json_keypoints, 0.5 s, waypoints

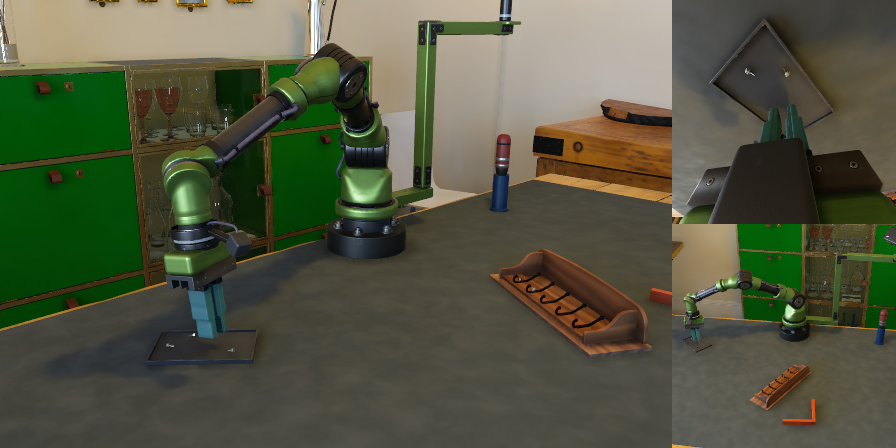R 177 -495 37, 11 4 -99, -33 94 0, 11. Camera 920 -933 443, -71 65 -29, 68 74 0
{"arm": {"points": [164.1, -500.4, 155.7, 182.6, -509.6, 36.5, 172.4, -480.7, 36.6]}}

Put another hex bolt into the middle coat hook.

{"arm": {"points": [208.0, -485.0, 144.7, 226.7, -493.7, 25.5, 215.7, -465.0, 25.6]}}
